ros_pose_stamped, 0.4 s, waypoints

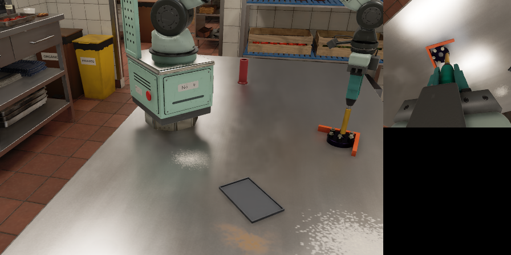R 363 -463 946, 0 0 -100, -91 -43 0, 33. Camera -540 -1012 1318, 47 76 -46, 85 -53 0
pose: {position: {x: 0.3631, y: -0.4627, z: 0.9458}, orientation: {x: 0.844, y: -0.536, z: 0.002, w: 0.002}}
gripper: {position: 0.0330}

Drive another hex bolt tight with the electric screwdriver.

pose: {position: {x: 0.3606, y: -0.4552, z: 0.9418}, orientation: {x: 0.845, y: -0.535, z: 0.002, w: 0.002}}
gripper: {position: 0.0000}
